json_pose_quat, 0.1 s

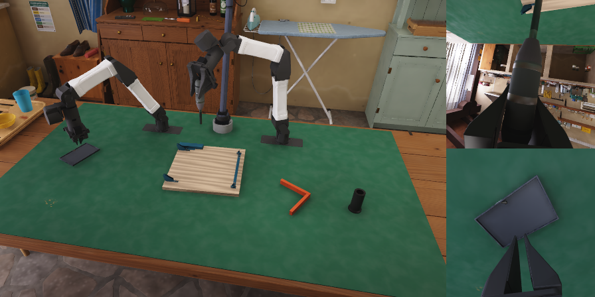R 341 -588 71, 3 2 -100, -72 70 0, 12. L 291 -51 326, 79 -36 -50, 42 91 1, 35. Camera 1441 267 916, -80 -15 -58, -18 98 0
{"right": {"position": [0.341, -0.588, 0.071], "rotation": [0.019, -0.388, 0.922, 0.005], "gripper": 0.012}, "left": {"position": [0.291, -0.051, 0.326], "rotation": [0.491, 0.186, 0.845, -0.105], "gripper": 0.035}}

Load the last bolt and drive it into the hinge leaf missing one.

{"right": {"position": [0.330, -0.617, 0.065], "rotation": [0.004, -0.451, 0.893, 0.002], "gripper": 0.016}, "left": {"gripper": 0.025}}
